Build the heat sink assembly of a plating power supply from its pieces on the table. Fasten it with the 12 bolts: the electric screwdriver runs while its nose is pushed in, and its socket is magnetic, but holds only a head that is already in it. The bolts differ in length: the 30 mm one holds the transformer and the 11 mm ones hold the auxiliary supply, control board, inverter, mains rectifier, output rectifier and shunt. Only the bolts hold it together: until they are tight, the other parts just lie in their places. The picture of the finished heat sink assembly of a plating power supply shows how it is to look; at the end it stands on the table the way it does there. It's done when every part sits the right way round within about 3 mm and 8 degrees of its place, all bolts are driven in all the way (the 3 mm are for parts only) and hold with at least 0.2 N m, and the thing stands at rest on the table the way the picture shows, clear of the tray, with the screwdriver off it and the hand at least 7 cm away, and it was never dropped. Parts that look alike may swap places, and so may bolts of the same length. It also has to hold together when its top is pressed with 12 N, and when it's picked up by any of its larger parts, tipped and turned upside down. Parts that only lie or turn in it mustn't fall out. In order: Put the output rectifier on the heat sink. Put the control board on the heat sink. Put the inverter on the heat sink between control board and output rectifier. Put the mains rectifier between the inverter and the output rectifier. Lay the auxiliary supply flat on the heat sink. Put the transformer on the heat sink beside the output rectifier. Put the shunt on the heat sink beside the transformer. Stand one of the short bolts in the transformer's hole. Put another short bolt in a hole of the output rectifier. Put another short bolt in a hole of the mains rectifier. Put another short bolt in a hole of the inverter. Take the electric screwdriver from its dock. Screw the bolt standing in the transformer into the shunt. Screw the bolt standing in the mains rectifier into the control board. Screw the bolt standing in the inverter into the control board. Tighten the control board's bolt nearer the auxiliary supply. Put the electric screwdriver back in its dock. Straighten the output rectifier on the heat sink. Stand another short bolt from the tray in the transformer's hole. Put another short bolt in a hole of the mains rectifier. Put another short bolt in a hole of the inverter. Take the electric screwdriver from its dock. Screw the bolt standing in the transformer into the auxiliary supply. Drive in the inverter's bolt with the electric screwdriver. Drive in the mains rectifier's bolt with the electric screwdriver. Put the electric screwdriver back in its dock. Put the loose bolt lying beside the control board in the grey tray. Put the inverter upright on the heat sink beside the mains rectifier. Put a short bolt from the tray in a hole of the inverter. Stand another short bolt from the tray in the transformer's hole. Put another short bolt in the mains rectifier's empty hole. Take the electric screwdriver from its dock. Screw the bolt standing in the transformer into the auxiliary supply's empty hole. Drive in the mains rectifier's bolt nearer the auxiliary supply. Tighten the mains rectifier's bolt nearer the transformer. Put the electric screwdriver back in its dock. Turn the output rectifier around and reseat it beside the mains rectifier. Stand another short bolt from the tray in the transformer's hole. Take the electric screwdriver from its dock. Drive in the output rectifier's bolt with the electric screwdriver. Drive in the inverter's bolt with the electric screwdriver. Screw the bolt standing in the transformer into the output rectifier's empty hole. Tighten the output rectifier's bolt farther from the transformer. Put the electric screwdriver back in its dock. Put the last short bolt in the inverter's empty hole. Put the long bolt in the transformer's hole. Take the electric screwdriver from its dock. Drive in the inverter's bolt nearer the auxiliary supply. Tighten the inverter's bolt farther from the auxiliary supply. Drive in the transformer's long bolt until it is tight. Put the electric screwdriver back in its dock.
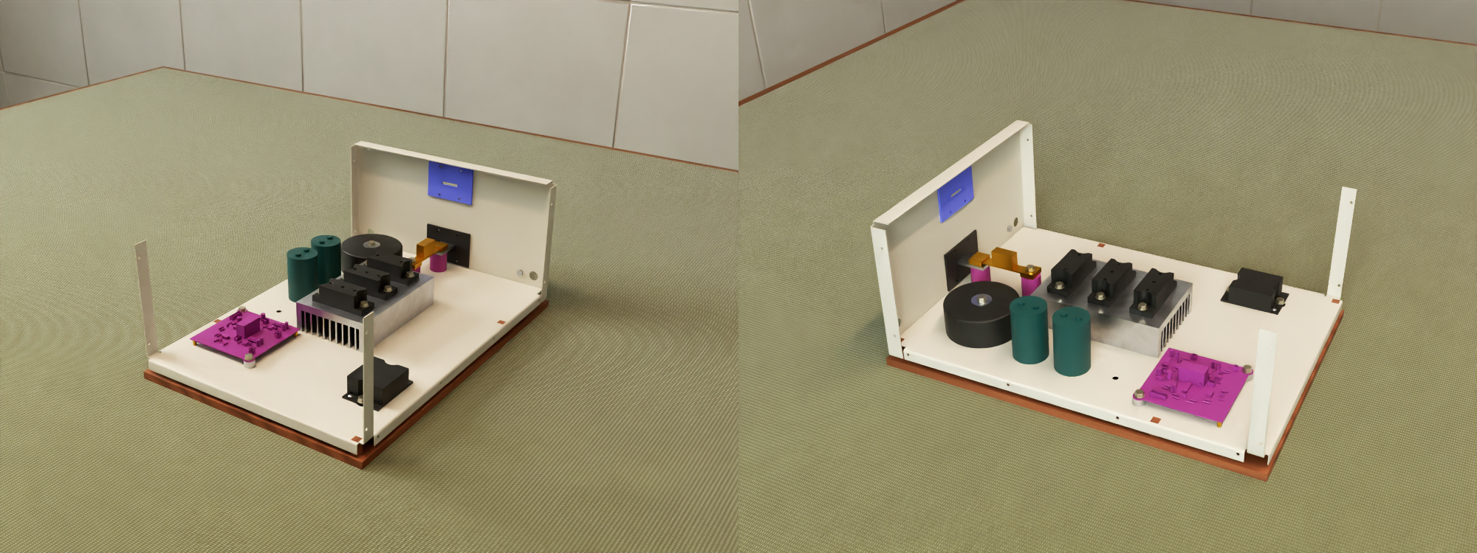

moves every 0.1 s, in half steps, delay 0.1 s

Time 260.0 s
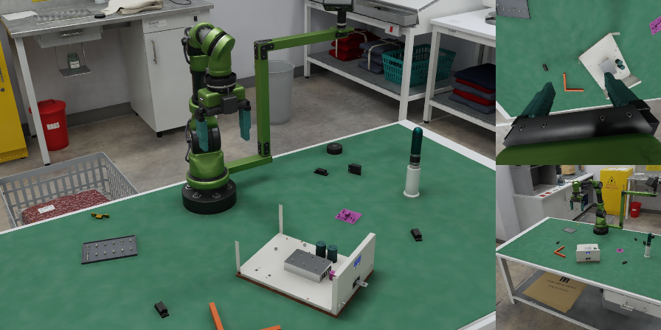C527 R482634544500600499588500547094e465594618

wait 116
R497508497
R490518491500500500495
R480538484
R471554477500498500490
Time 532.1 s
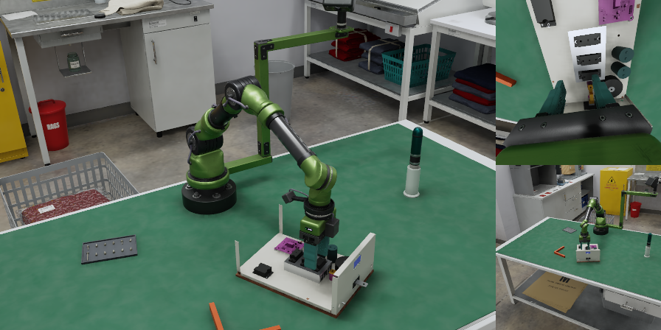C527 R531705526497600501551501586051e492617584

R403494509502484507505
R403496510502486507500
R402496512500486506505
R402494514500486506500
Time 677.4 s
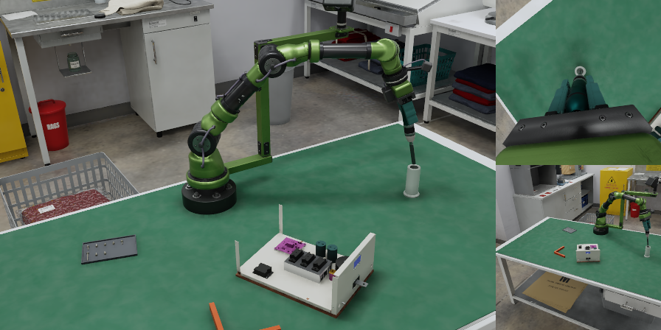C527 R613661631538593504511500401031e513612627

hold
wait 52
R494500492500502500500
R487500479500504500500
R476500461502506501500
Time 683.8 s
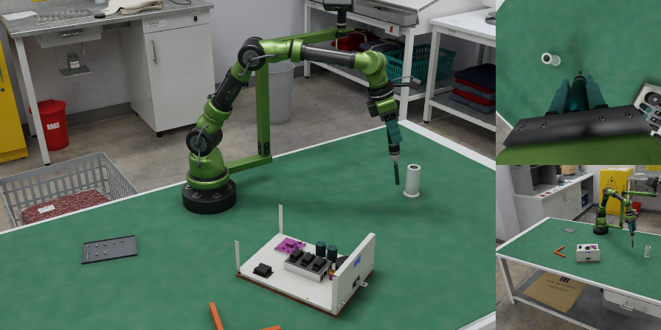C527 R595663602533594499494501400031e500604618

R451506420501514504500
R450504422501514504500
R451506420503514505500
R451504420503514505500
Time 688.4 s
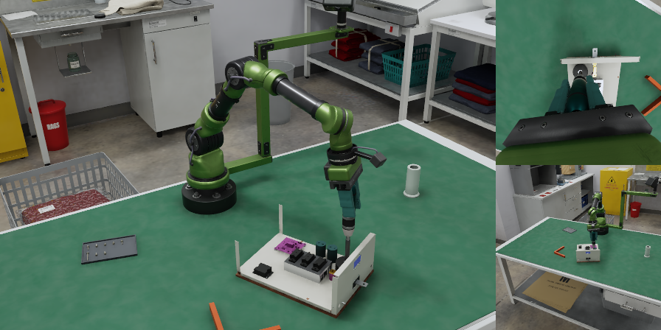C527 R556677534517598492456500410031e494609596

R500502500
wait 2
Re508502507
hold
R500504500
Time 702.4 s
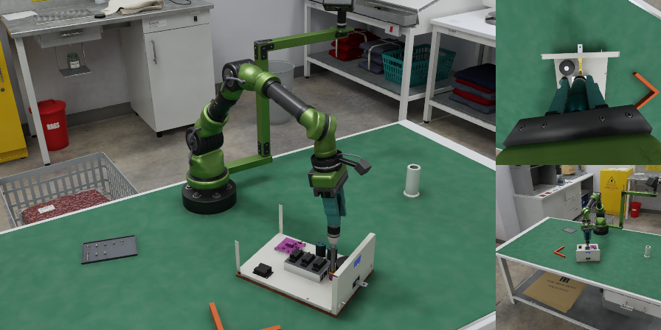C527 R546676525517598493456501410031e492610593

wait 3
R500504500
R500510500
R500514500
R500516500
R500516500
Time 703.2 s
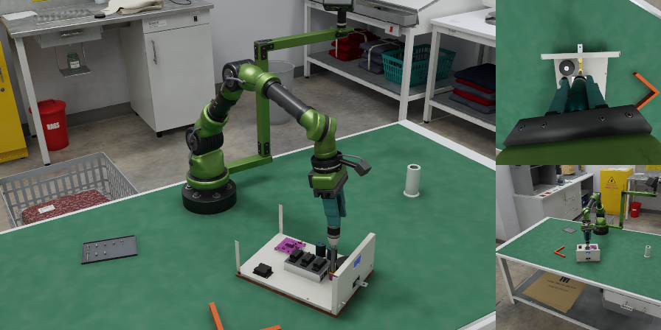C527 R546677525517598493456501410031e492610593

hold
R500514500
R500516500
hold
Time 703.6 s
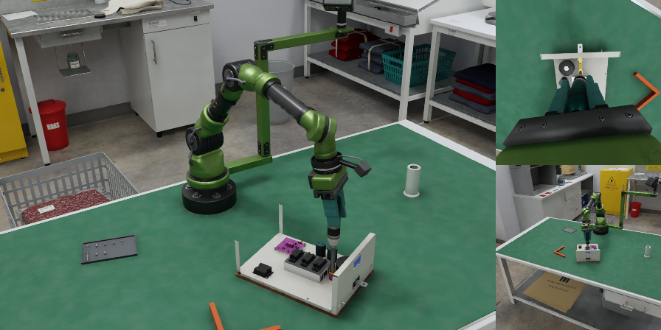C527 R546677525517598493456501410031e492610593

R500518500
hold
hold
hold
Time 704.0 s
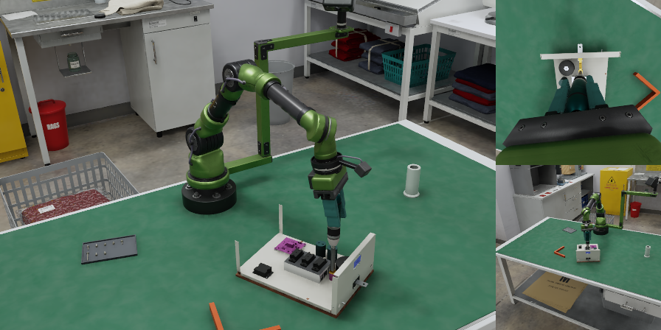C527 R546677525517598493456501410031e492610593

hold
hold
R500518500
hold
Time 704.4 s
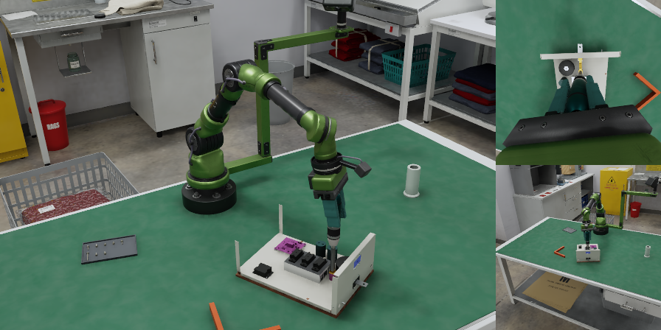C527 R546677525517598493456501410031e492610593

hold
hold
hold
R500518500
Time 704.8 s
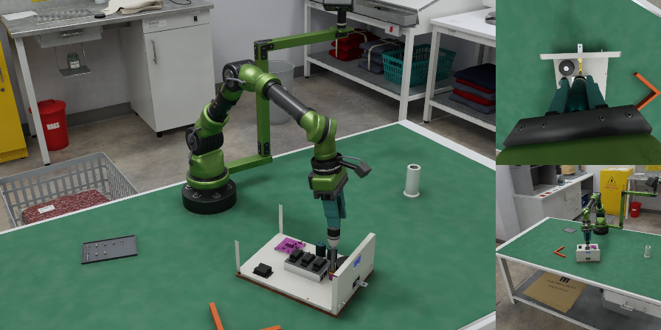C527 R546678525517598493456501410031e492610593

hold
hold
R500518500
hold
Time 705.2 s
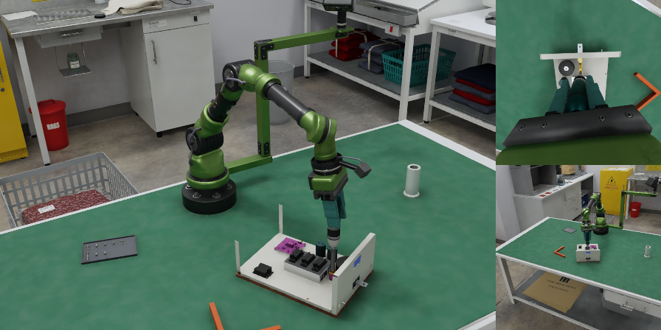C527 R546678525517598493456501410031e492610593

R500518500
hold
hold
hold
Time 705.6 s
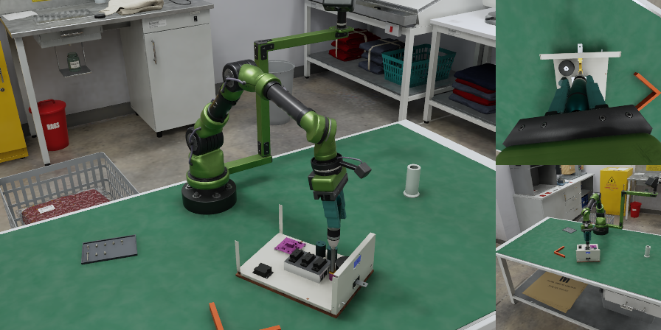C527 R546678525517598493456501410031e492610593

R500516500
hold
hold
hold
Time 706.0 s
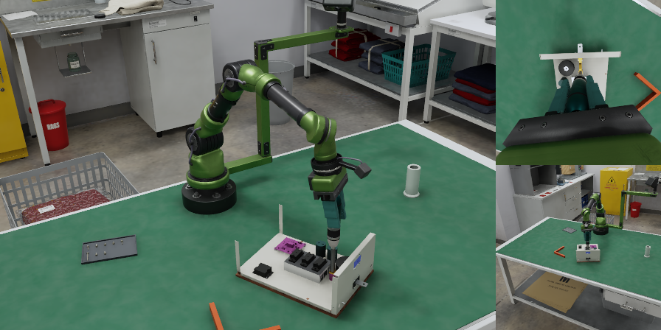C527 R546678525517598493456501410031e492610593

hold
hold
hold
hold
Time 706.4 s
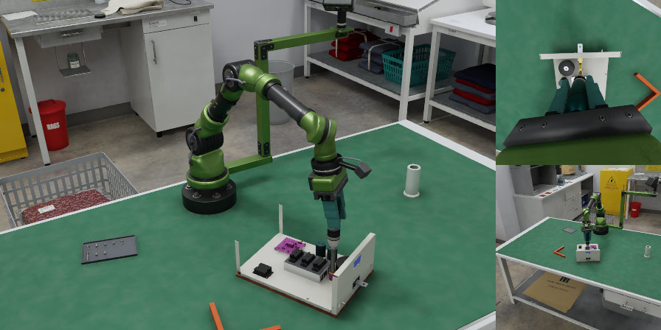C527 R546678525517598493456501410031e492610593

hold
hold
hold
hold
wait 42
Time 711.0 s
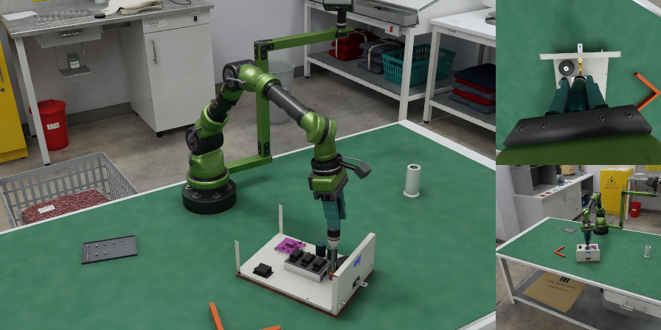C527 R546678525517598493456501410031e492610593

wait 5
R500512500
R500508500
R500502500
R500494500
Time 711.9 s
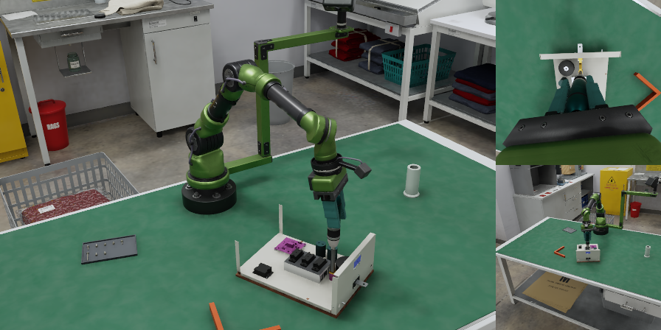C527 R546678525517598493456501410031e492610593

R500486500
R500480500
R499472504498504499500
R496478505498508499500
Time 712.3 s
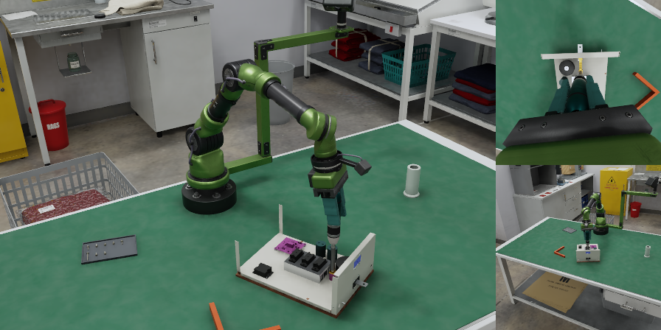C527 R546675525517598493456501410031e492610593

R493482510500516500500
R489486516502524501500
R488484519500528500500
R487484521500532500500
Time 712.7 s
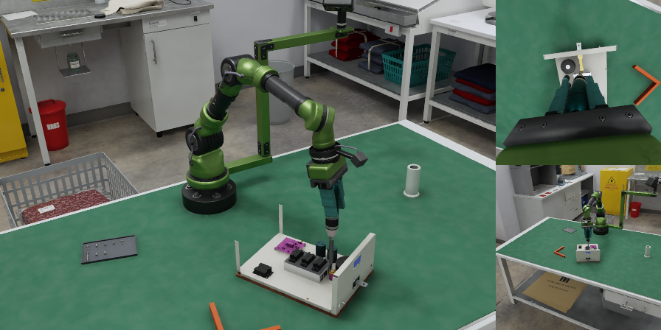C527 R545672528516598491446501416031e491607597

R489484524500534500500
R489486524500532500500
R487486521499530502500
R488486519499526502500
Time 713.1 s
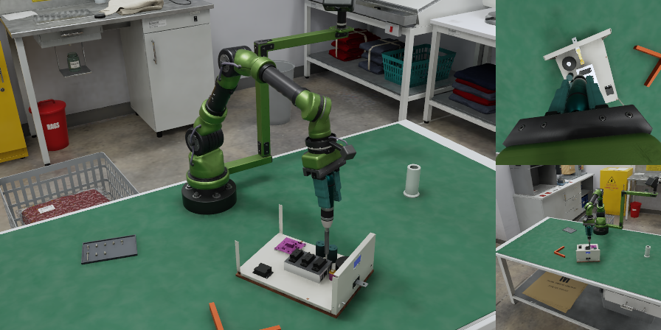C527 R542669532514598487427501431031e489603603

R492490514500518500500
R495494509500512500500
hold
hold
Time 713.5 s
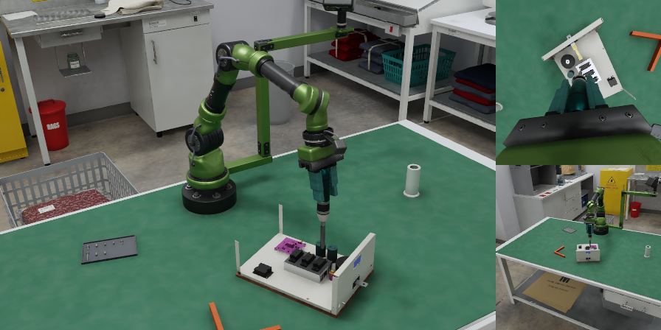C527 R540667535511598485418501443031e488601607

hold
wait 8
R500500500
R501506498
R501512496
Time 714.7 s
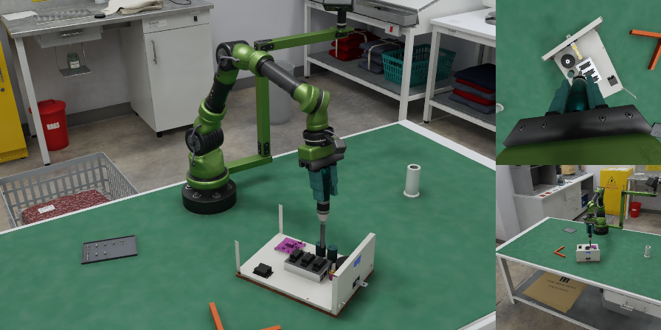C527 R540667535511598485418500443031e488601607

R504518493
R504520493
R504518493
R501512496
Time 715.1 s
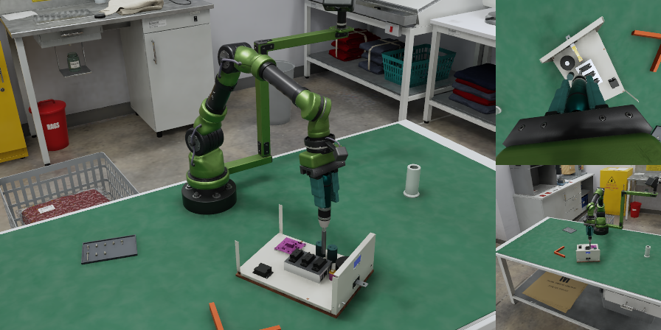C527 R541671534511598485418500443031e489602605

hold
R500498500
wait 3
R502498501
R504498501
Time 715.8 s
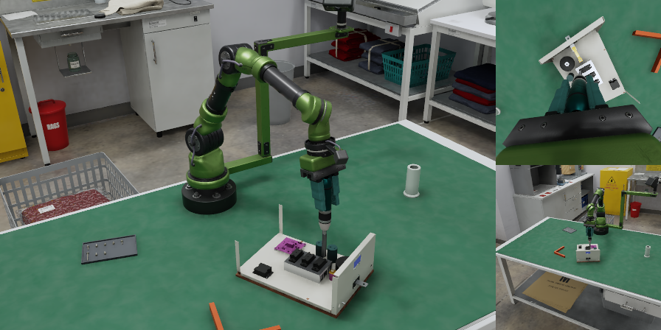C527 R541672534511598485418500443031e490603605

hold
hold
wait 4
R501502498
R501504498
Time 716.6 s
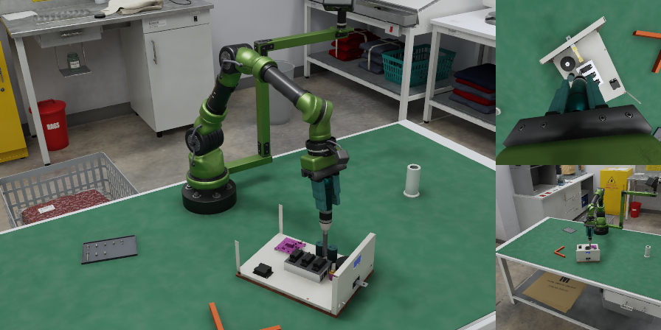C527 R542672534511598485418500443031e490603605

R500504500
R499504502
R500504500
R500504500
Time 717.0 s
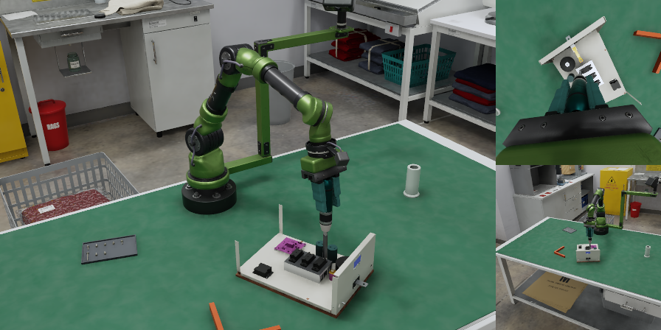C527 R542673534511598485418500443031e490603605

hold
hold
R500498500
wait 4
R500500500
R498502499
R498504501
R499508502
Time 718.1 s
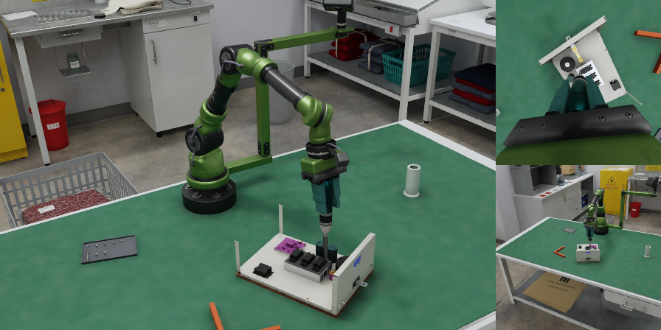C527 R542674534511598485418501443031e490603605

R499508502
hold
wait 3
R500504500
R500502500
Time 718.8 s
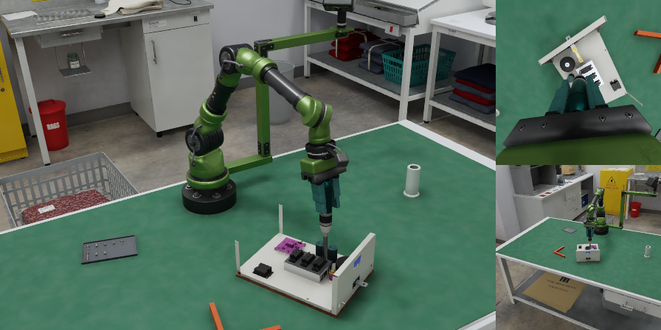C527 R542674534511598485418501443031e490603605

hold
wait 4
R498504501
R497504503
R495502503
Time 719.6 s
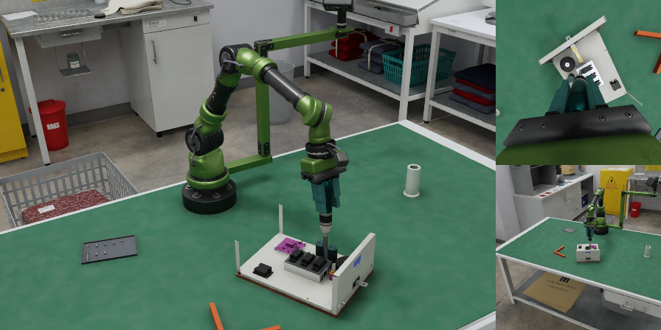C527 R542674534511598484418501443031e490603605

R496502501
R499502498
R501498496
R502498499
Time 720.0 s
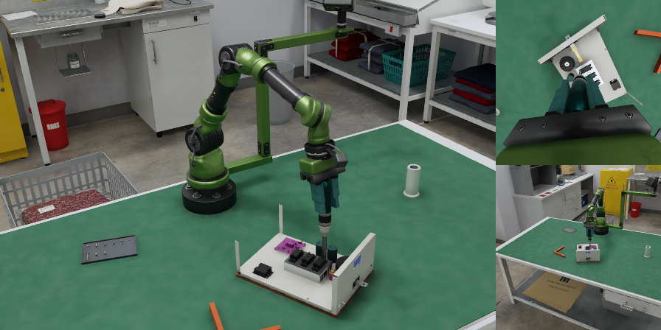C527 R541674534511598485418501443031e490603605

hold
R504500501
R503500503
hold
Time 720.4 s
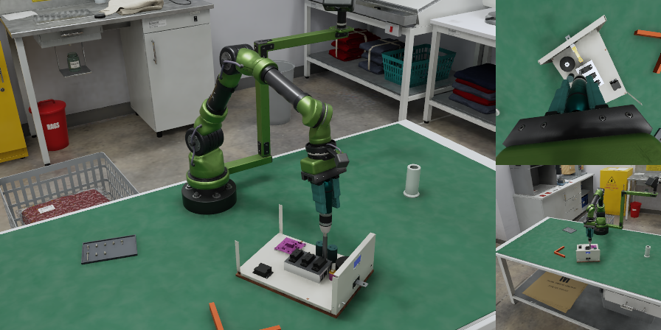C527 R542674534511598485418500443031e490603604

R499500504
R498500501
hold
hold
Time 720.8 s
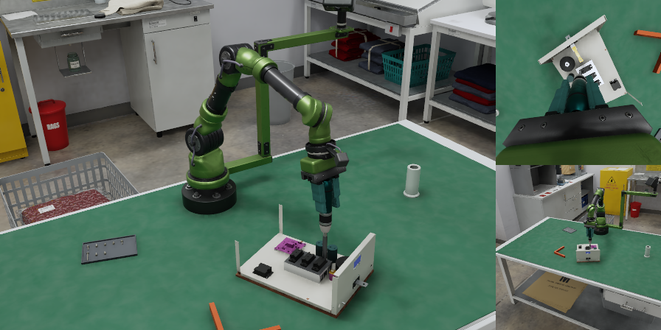C527 R542674534511598484418500443031e490603605

R500500500
hold
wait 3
Re517502513
R499500502500496500500
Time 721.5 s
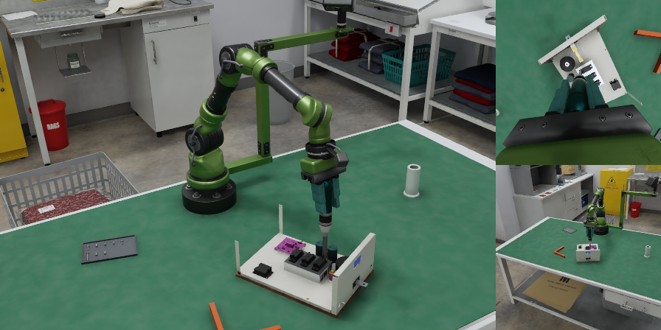C527 R542674534511598485418500443031e490603605

R499500502500482500500
R499500502500470500500
R499500502500464500500
R497500503500460500500
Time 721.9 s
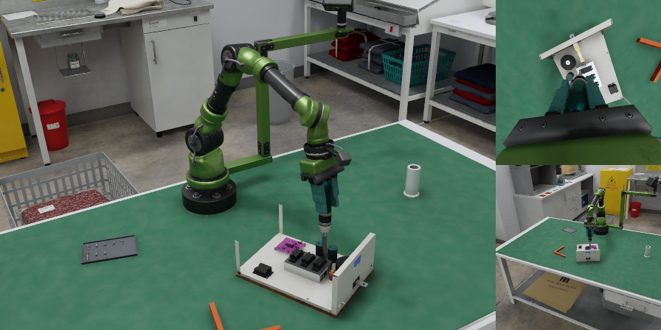C527 R542674534514598486427500431031e491603606

R498500501502460501500
R500500500501462502500
R501500504499462502500
R501500504499462502500
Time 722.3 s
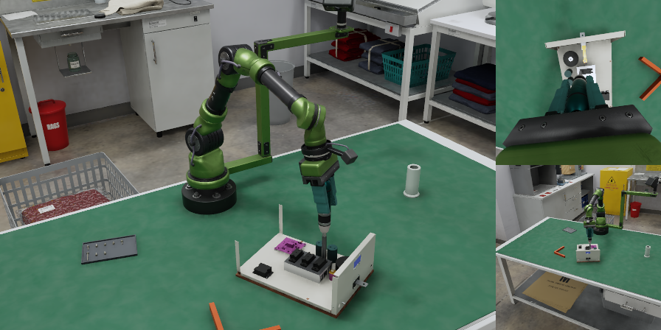C527 R542674535517598491450501413031e489603604

R497500503500462500500
R498500499502462501500
R500500500501462502500
R499502502499460502500
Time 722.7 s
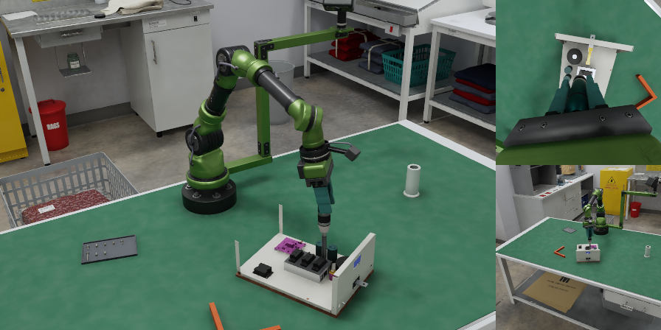C527 R542674535519598496477501403031e488603602

R499502502499460502500
R499502502499466502500
R499500502499480502500
hold
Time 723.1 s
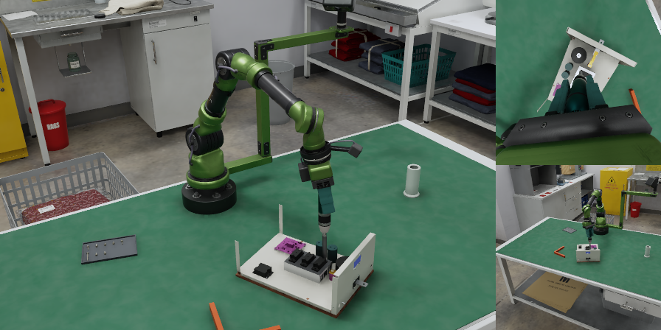C527 R542674536520598501503500400031e488604599

hold
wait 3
Re509502505
hold
hold
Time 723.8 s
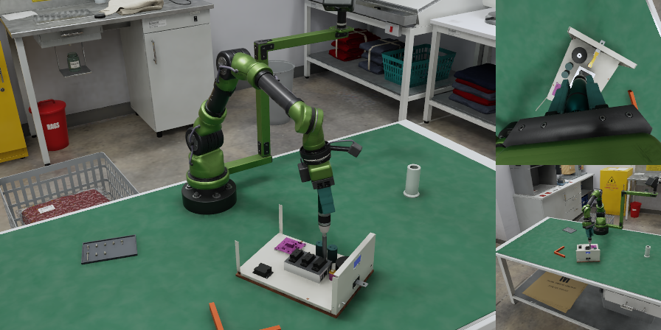C527 R542674536520598501504500400031e488604599

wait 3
R498498499
R498494499
R500486500
R502480501
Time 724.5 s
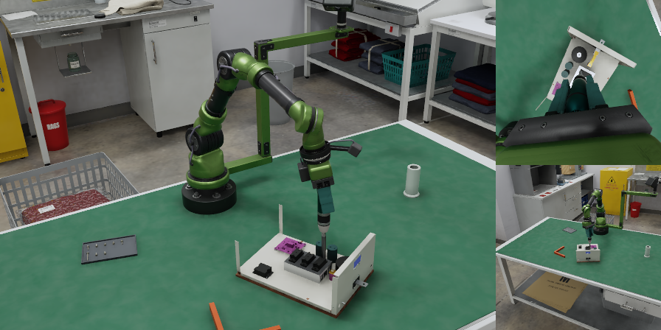C527 R541674536519598501504500400031e489605600

R502478501
R500478500500502500500
R500484500500510500500
R500488500500518500500
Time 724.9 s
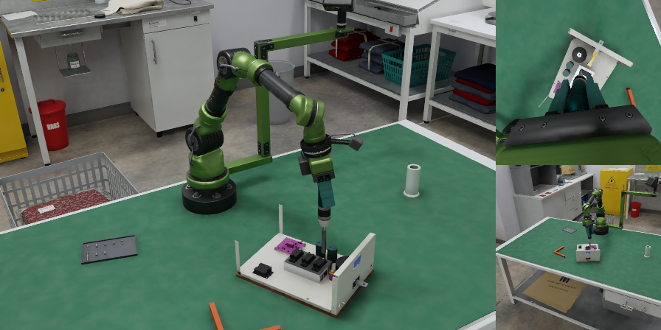C527 R541670536519598501503500400031e488604600

R500492500500524500500
R499494502500530500500
R498496501500534500500
R498494501500536500500
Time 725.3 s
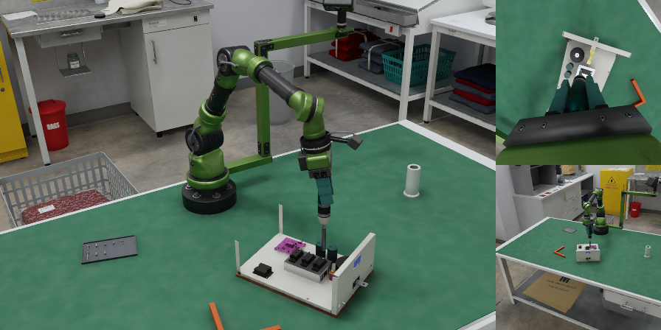C527 R541668536519598497483500401031e488603602

R498494501500536500500
R500494500499534502500
R501496498501534502500
R497494497502536501500
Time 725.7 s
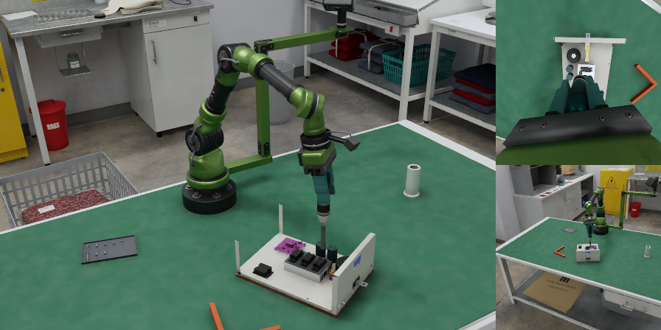C527 R541667536517598492458500409031e489602605

R496494499500536500500
R498494499500534500500
R498496501500534500500
R498494501500534500500
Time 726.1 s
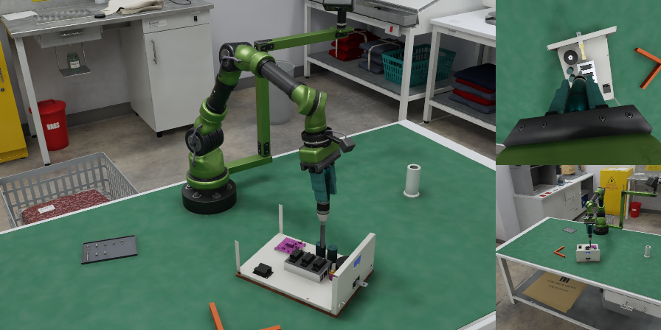C527 R541667536514598489436501423031e490602607

R500494500499532502500
R500496500499528502500
R498498499500520500500
R498498501500512500500
